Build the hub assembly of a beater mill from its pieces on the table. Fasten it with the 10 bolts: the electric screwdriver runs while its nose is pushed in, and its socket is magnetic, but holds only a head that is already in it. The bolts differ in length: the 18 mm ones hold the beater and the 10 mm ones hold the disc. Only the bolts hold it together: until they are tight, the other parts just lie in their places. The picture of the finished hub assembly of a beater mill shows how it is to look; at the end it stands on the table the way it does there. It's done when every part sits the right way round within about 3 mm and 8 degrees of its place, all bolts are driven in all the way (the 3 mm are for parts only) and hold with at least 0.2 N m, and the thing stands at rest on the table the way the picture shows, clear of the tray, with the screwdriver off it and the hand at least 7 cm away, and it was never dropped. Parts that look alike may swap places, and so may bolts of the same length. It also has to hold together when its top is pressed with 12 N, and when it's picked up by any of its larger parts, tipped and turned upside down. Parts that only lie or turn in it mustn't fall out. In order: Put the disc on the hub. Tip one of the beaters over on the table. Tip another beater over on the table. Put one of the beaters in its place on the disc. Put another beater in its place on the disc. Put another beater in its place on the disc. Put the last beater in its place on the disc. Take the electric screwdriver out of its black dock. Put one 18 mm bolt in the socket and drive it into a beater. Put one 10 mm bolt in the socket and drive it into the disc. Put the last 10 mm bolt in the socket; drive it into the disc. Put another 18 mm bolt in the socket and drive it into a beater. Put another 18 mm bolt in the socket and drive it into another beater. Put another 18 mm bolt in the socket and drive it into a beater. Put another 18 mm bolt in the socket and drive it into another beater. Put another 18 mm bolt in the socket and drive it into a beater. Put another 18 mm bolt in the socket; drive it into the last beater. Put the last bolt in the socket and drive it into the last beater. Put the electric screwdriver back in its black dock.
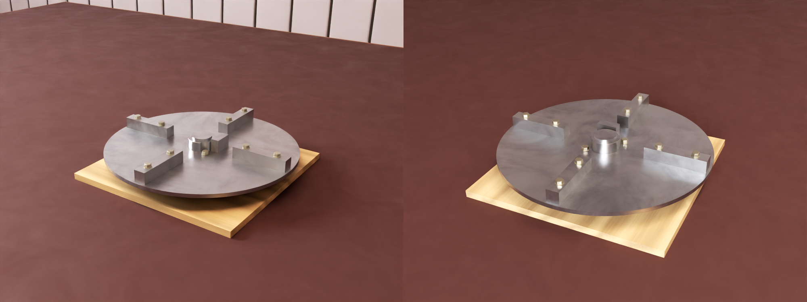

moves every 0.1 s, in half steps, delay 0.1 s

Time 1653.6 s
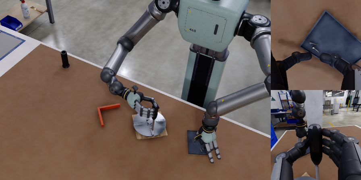C546 R532807516581504442442496418022t500479645i523520647m500519646r477518647e495796630 L599858497501600498452503588015t500517629i523400631m500484630r477402633e653735494

hold
L501498501
hold
hold
hold
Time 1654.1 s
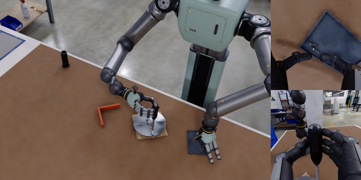C546 R532807516581504442442496418022t500479645i523520647m500519646r477518647e495796630 L599858497501600498452503588015t500517629i523400631m500484630r477402633e653736494

hold
hold
hold
Rt500527487
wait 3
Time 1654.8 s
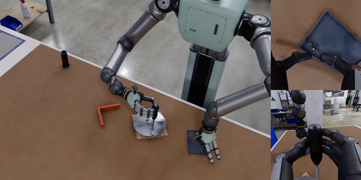C546 R532807516581504442442496418022t500479645i523520647m500519646r477519647e495796630 L599858497501600498452503588015t500517629i523400631m500484630r477402633e653736494

hold
hold
hold
hold
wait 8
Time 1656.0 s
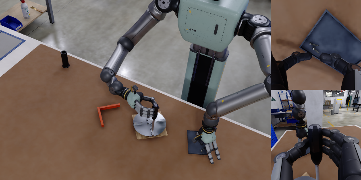C546 R532807516581504442442496418022t500479645i523520647m500519646r477519647e495796630 L599858497501600498452503588015t500517629i523400631m500484630r477402633e653736494

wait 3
R503500503
R507504504
R507508504t500527488
R504508504
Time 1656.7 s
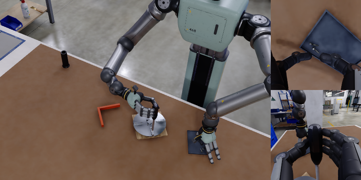C546 R532808516581504442442496418022t500479645i523520647m500519646r477519647e495797630 L599858497501600498452503588015t500517629i523400631m500484630r477402633e653736494

R501508501
R501508501
R501508501
R503508503
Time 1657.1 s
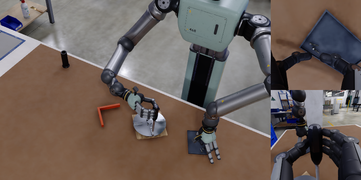C546 R532810516581504442442496419022t500479645i523520647m500519646r477519647e496797630 L599858497501600498452503588015t500517629i523400631m500484630r477402633e653736494

R503508503
R501508501
R501506501
R501506501
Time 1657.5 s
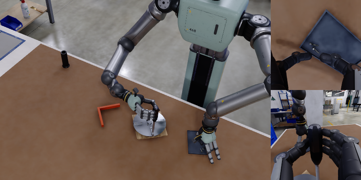C546 R532812516581504442442496418022t500479645i523520647m500519646r477519647e496797630 L599858497501600498452503588015t500517629i523400631m500484630r477402633e653736494

R500508503
R500510503
hold
hold
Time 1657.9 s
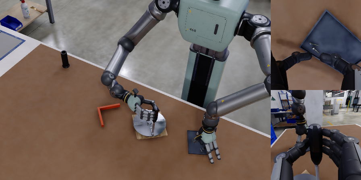C546 R532813516581503442442496418022t500479645i523520647m500519646r477519647e496797629 L599858497501600497452503588015t500517629i523400631m500484630r477402633e653736494

R503508503
Ri500484494
hold
hold
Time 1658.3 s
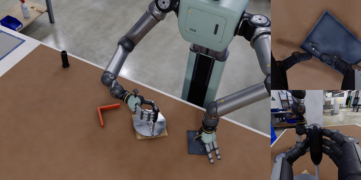C546 R532813516581503442442496418022t500479645i523520647m500519646r477519647e496797629 L599858497501600498452503588015t500517629i523400631m500484630r477402633e653736494

R500508503
hold
hold
hold
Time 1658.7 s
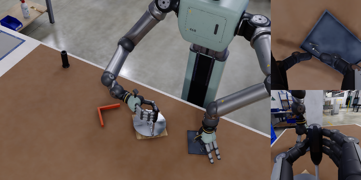C546 R532814516581503442442496418022t500479645i523520647m500519646r477519647e496797629 L599858497501600498452503588015t500517629i523400631m500484630r477402633e653736494

hold
R502508504m500486495
hold
hold
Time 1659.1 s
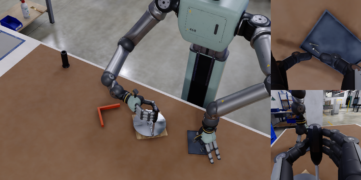C546 R532814516581503442442496418022t500479645i523520647m500519646r477519647e496797629 L599858497501600498452503588015t500517629i523400631m500484630r477402633e653736494

hold
hold
hold
hold
